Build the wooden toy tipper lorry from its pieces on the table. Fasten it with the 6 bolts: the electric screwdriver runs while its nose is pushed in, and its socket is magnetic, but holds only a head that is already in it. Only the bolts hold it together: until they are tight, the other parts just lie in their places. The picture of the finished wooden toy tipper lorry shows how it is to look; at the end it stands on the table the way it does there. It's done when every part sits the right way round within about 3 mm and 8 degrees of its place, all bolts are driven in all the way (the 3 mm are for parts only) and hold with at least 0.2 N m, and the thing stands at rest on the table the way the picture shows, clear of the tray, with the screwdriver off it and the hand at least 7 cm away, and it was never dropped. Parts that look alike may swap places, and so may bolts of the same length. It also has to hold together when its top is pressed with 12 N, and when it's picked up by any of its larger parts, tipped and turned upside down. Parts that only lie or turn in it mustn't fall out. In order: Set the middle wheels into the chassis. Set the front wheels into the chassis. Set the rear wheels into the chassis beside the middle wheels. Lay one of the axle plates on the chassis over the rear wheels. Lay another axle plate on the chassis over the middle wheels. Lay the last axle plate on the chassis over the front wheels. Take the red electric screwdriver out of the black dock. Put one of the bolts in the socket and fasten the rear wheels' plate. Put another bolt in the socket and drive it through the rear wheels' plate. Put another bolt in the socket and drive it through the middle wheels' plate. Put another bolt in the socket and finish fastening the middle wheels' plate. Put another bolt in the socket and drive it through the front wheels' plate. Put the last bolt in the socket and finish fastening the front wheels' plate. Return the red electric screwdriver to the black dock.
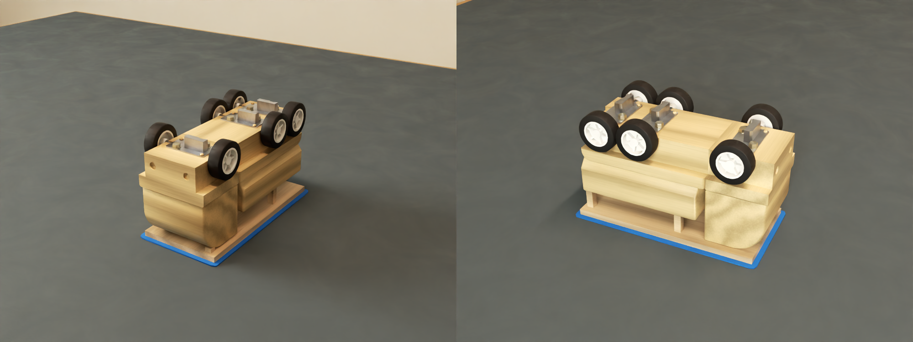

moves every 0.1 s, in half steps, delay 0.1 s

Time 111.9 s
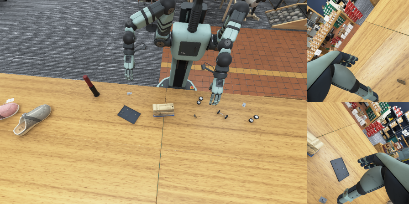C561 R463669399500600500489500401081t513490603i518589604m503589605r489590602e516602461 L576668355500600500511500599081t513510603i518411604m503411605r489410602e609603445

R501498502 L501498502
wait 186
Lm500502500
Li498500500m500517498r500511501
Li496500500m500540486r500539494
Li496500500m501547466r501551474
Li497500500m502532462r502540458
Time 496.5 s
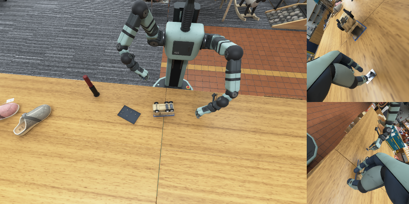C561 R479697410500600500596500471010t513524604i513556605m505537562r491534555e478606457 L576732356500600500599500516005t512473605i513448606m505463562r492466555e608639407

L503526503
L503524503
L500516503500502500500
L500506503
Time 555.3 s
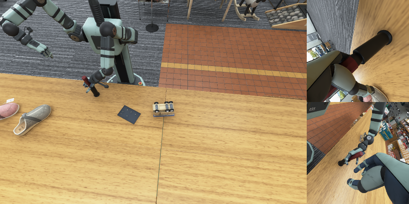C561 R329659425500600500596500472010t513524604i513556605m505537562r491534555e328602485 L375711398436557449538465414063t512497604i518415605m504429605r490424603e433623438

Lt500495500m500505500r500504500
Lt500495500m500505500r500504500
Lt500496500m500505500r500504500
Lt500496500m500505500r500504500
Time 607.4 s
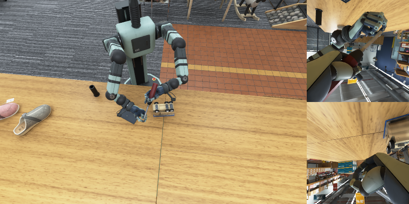C561 R481701330546481413573563525000t515534590i516545592m506536558r491535551e446644408 L491672349467460415591464482000t515448599i518435606m504465602r490451602e536653444

R498494504513480523500 Li500507500
R498496504513478523500
R498498501512478521500
R498498501508480519500
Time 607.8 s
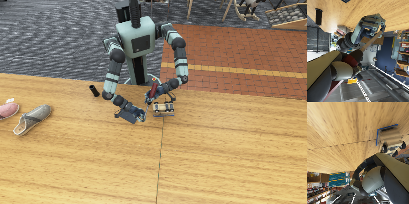C561 R481701330560497420557571541000t515534590i516545592m506536558r491535551e445643408 L491672349467460415591464482000t515448599i518434606m504465602r490451602e536653444

R500498503504488512500t499501499 Li500508500
R501496504
R501496504500498500500
hold
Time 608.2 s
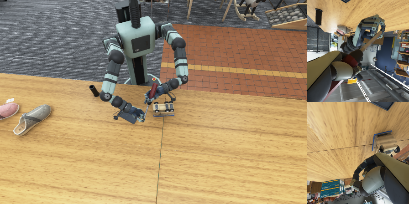C561 R481702330566504425549574547000t514534590i516544592m506536558r491535551e443644406 L491672349467460415591464482000t515448599i518434606m504465602r490451602e536653444

Li500509499
Rt501502500
hold
Li500506500
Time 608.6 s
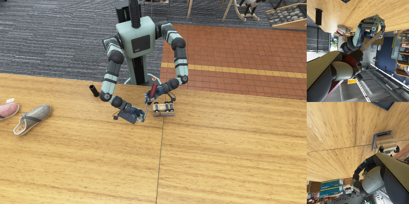C561 R481702330566504425549574547000t514534590i516544592m506536558r491535551e442644406 L491672349467460415591464482000t515448599i518435605m504465602r490451602e536653444

hold
Ri501497498
Li500507500
hold
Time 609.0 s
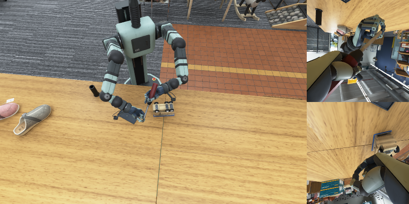C561 R481702330566504425549574547000t515534591i516544592m506536558r491535551e442644406 L491672349467460415591464482000t515448599i518435605m504465602r490451602e536653444

Li500508500
hold
Ri500498499 Lt503472477
hold
